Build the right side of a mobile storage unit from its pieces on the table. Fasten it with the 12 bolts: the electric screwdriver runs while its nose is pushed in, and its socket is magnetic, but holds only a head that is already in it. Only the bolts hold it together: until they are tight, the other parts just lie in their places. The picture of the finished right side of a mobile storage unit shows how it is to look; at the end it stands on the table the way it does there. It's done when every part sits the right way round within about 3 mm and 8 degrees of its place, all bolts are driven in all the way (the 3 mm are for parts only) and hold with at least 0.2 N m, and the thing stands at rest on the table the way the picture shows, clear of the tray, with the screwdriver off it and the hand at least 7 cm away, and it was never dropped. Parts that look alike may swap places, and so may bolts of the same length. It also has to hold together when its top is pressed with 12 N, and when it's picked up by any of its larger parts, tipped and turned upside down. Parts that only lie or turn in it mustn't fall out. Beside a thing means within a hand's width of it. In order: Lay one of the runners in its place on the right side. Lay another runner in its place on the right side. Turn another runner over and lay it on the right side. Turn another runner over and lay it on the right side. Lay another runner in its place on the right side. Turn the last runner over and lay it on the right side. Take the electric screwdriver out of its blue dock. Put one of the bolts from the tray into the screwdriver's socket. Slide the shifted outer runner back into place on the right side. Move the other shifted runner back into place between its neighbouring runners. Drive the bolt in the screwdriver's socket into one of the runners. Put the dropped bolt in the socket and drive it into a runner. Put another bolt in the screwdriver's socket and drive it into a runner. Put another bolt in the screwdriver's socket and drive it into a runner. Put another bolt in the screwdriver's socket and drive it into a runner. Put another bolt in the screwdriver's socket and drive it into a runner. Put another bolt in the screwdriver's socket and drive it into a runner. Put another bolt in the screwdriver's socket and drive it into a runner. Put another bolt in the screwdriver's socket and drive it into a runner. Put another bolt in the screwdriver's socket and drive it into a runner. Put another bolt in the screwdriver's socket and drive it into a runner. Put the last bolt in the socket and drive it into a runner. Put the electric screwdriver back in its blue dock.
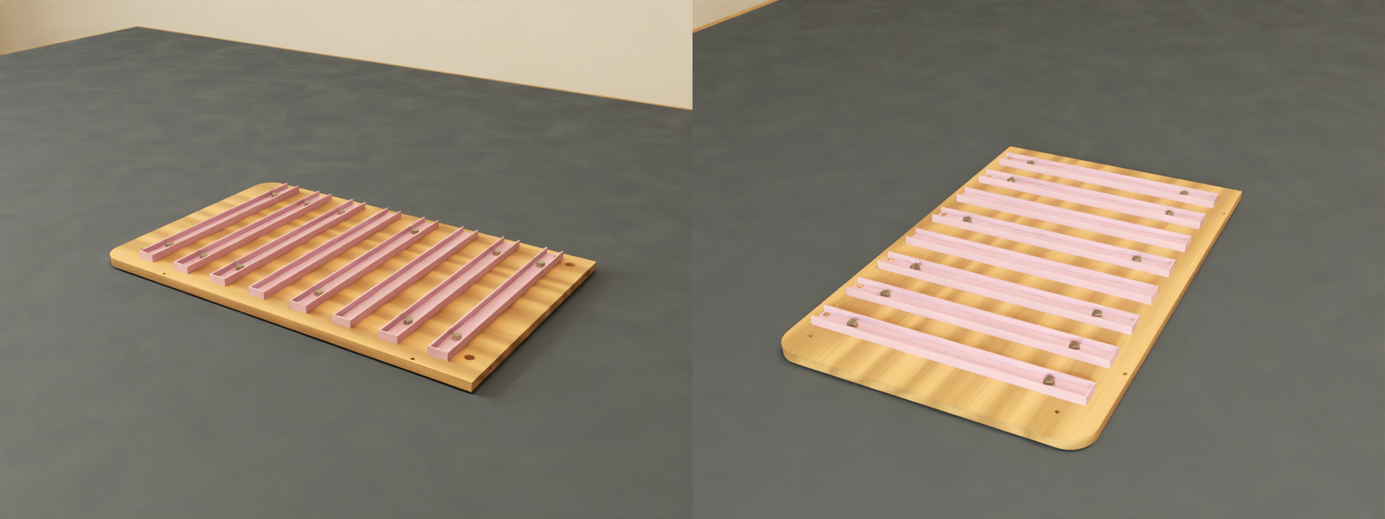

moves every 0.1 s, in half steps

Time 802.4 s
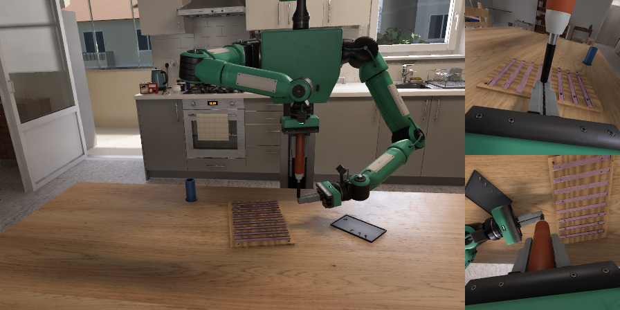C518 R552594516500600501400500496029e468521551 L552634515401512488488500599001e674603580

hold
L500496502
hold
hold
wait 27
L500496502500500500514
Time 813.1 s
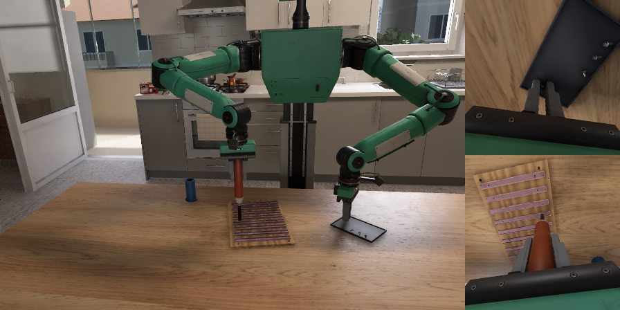C518 R502611509500600502400500496029e440528572 L593652511500600500447500415010e675562538

hold
R500496502
L500498502500500500497
hold
hold
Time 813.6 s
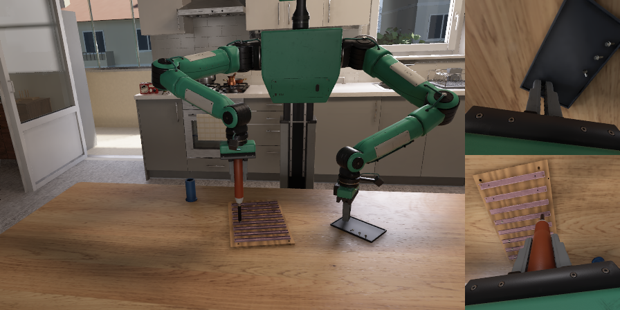C518 R502611509500600502400500496029e440528572 L593652511500600500447500415007e675562539

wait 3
L502498500
L503494495
L505490491
L506494491
L506502491
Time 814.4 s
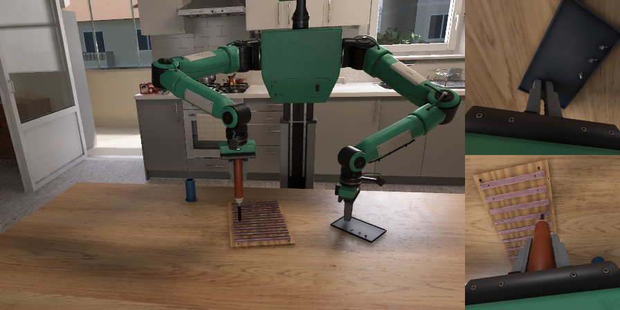C518 R502611509500600502400500496029e440528572 L594651509500600500447500415007e675561538

L505504493
L502502498500500502504
hold
L501498504500500500500
hold
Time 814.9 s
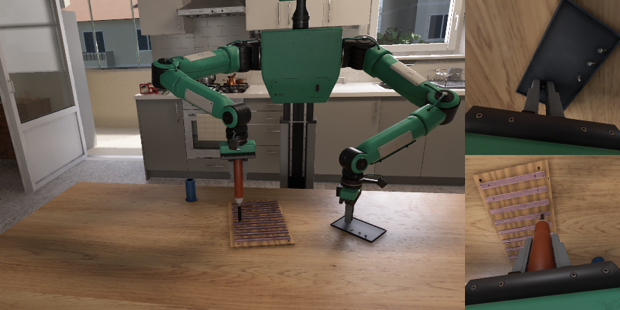C518 R502611509500600502400500496029e440528572 L594652508499600500447500415011e676562539

L500498502
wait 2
L497494505
L493488507
L489486508
L489490508
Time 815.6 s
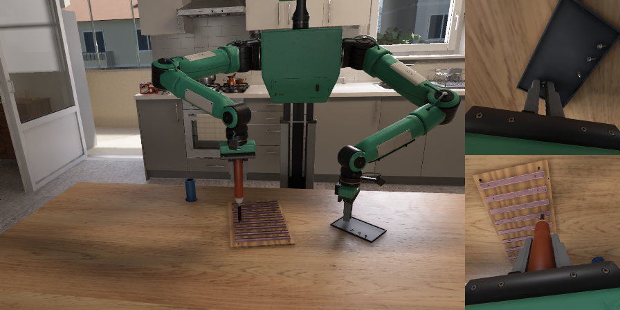C518 R502611509500600502400500496029e440528572 L593650509499600500447500415011e675561538

L491494506
L497498505
hold
hold
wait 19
L500500502500500500503
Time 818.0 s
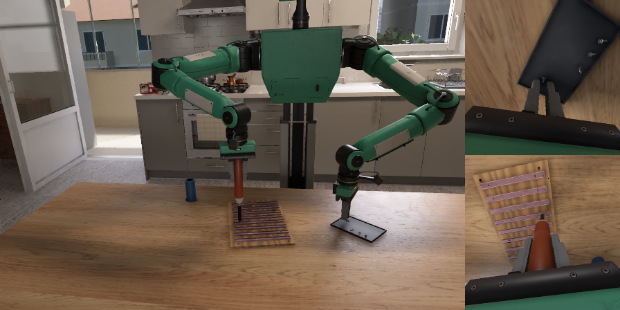C518 R502611509500600502400500496029e440528572 L592650510500600500447500415011e674561538

R502496502 L500506500500496500500
L500510500500494500496e491502495
L500512500500494500500
L500508502
L500504502
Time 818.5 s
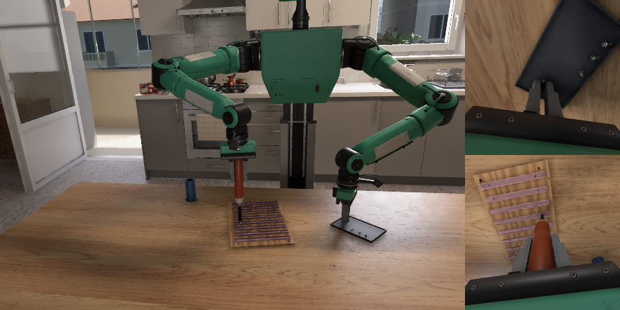C518 R502611509500600502400500496029e440528572 L591652509500600500450500413008e673562538

hold
L500500502500500500492
hold
hold
hold
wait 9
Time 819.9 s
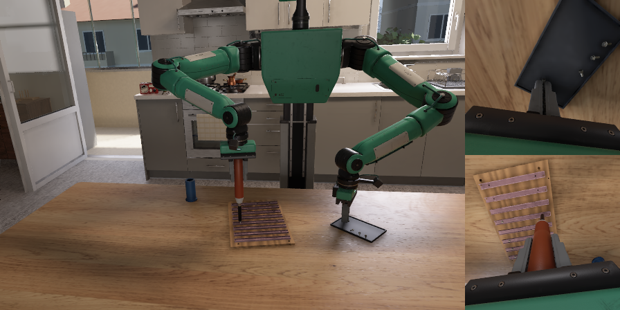C518 R502611509500600502400500496029e440528572 L591652509500600500450500413002e673562538

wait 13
R500500502
R500502500
R500504502
R502504502
R502506502
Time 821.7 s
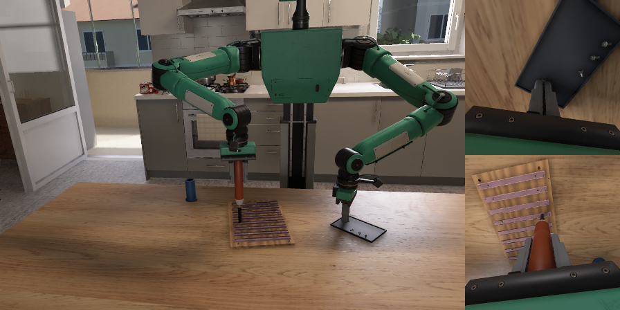C518 R502613509499600502400500496029e440529572 L591652509500600500450500413002e673562538

R500504502
R500502502498500498500
hold
hold
hold
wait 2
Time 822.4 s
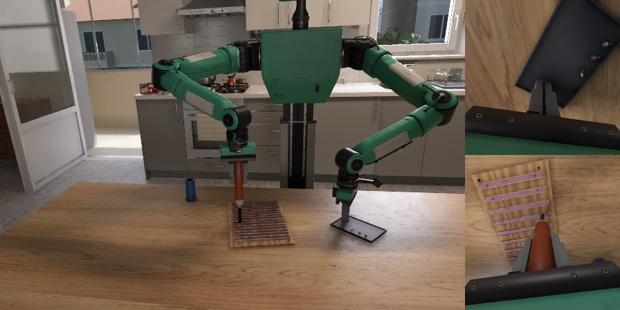C518 R502613509499600502400499496029e440529572 L591652509500600500450500413002e673562538

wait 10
R500504502 L500492502500502500500
R500510500 L501482504500506500500
R500510500 L501466504498520500500
L499456504500542500500
R500506502 L495452505500560502500
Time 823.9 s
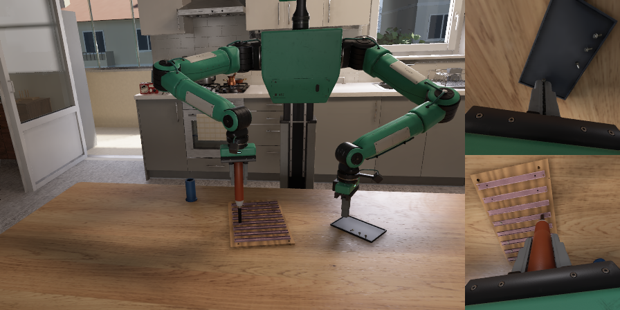C518 R502614509499600502400499496029e440530572 L591647510500600500437500422002e675559537

R500508502 L492454510499568504500
L486458513496570511500
L482464513493572519500e522472500
L480472514490570526500
L478478512487568529500
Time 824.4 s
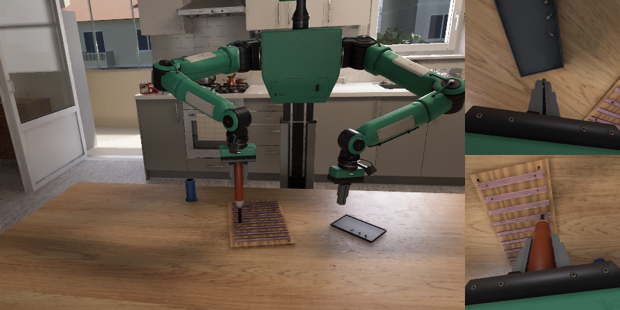C518 R502614509499600502400499496029e440530572 L588637512489599499405489469002e680552536

R500508500 L476484512481566532500
L473488511477564532500
L473490509473564533500e529498517
L471494509469562534500
R500508502 L473496507465558535500
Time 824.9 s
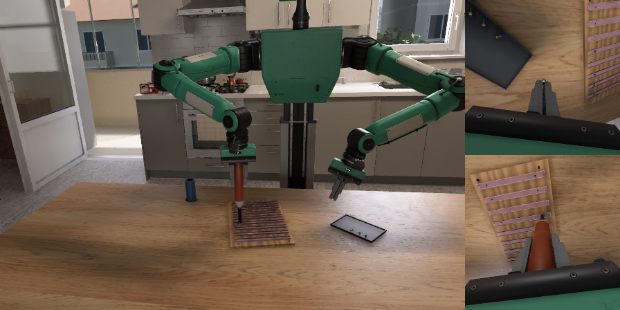C518 R502614509499600502400500496029e441530572 L581634515457590494415462537002e688551541

L471498507463556535500
L468496506459554534500e512506510
Re504500497 L466498504455550534500
L470498501459540532500
L476498502468528524500
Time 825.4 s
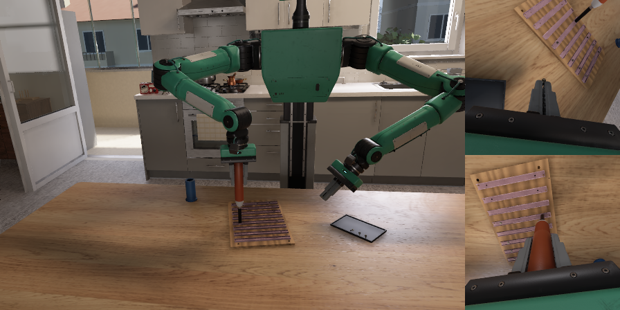C518 R502614509499600502400499496029e441529572 L572633516429570491455464582002e691552544

L479498506473520519500e489496486
L480498503476518516500e487496486
L478496504476518516500e501542520
L474496503471518519500
L472500503465518522500
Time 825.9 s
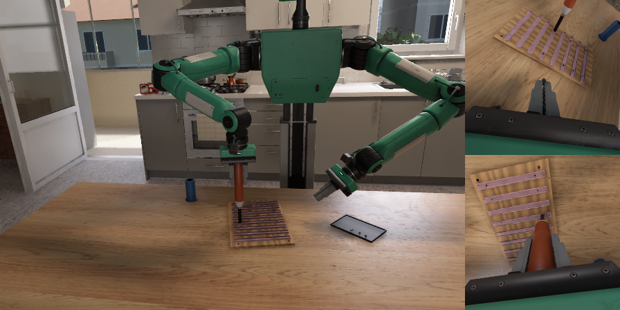C518 R502614509500600502400500496029e441530572 L567633516417555490476480595002e691560547

R502506502 L469496499464518527500
L457500499469514532500
R500508502 L445500498473508541500e442646608
L445502498482502538500
L457502497490500524500
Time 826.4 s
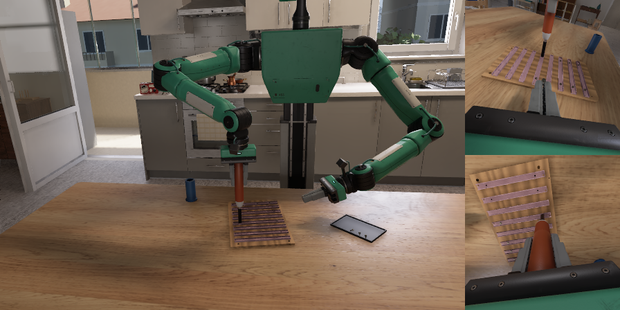C518 R502615509499600502400499496029e441530572 L555634515404525489488499599002e682593571

L473502499
R500508500 L490500500498500502500
hold
hold
hold
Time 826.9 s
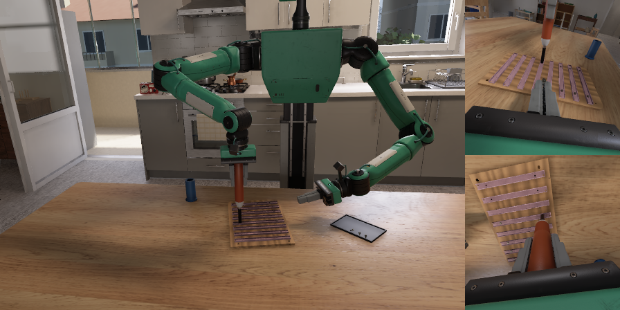C518 R502615509499600503400499496029e441530571 L552634515403521488488500599002e678597574

hold
hold
hold
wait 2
R500506502
hold
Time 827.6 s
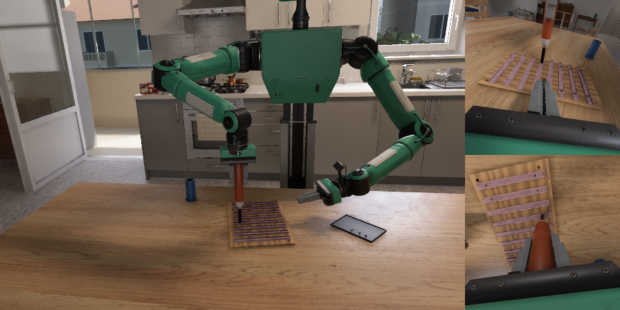C518 R502615509499600502400499496029e441530572 L552634515403521488488500599002e678597574

hold
hold
hold
hold
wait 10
R506502501498500502500
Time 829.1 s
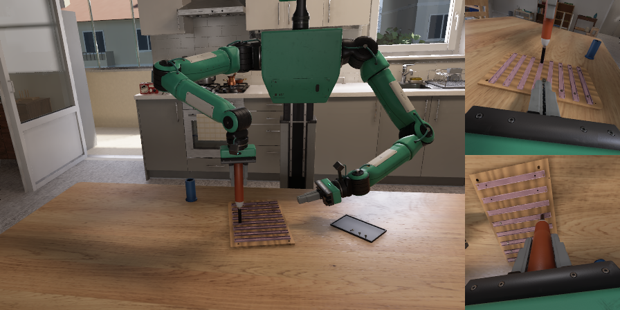C518 R502615509499600502400499496029e441530572 L552634515403521488488500599002e678597574

R513496502497500509500
R525496502497500517500
R535500502496500525500
R543504501497500531500 L500498502
R547506502498500535500e581494439
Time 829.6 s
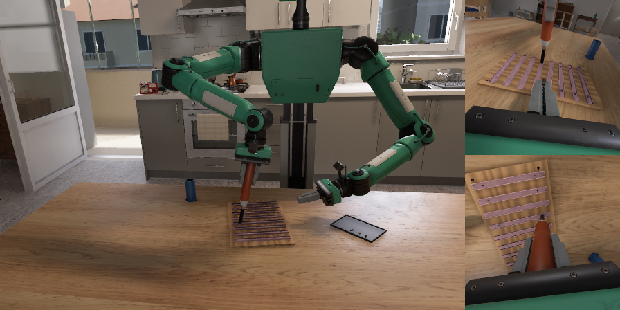C518 R510615509477597502403478496029e450528563 L552634515403521488488500599002e678597574

R545508502498500533500 Le496502501
R541508505497500529500e577502452
R531508505496500523500
R523506504497498517500
R517494503
